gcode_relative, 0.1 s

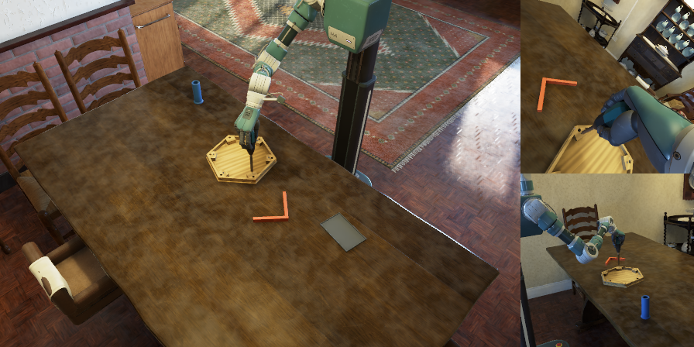R 614 32 960, 3 8 -100, 96 26 5, 25, tips 15 26 124, 23 64 125, 7 68 125, -10 43 56, -22 42 51. Base. Camera 1360 918 2011, -46 -52 -72, -73 68 -2

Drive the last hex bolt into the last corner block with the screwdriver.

G91 G1 X-0.2 Y0.2 Z-1.6 A0.0 B0.0 C0.0 S9.6
